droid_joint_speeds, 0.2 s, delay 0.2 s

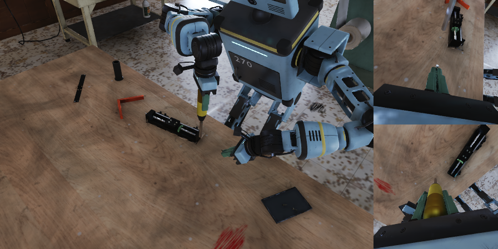R joints 139 -1 -92 68 -71 95 102, 517 61 282, 0 0 -100, -54 -84 0, 35. L joints 107 60 -93 110 110 -42 136, 496 166 91, 13 -70 -71, -98 -19 1, 2. Torso joints 371. Base. Camera 1092 535 879, -53 -50 -68, -70 72 1

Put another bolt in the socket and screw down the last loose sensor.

[0.00, 0.00, 0.00, 0.01, 0.00, 0.00, 0.01, 0.77, -0.81, -0.37, 0.62, -0.21, 0.64, 0.46, -0.91, 1.00, 0.000, 0.000, 0.000, 0.00]
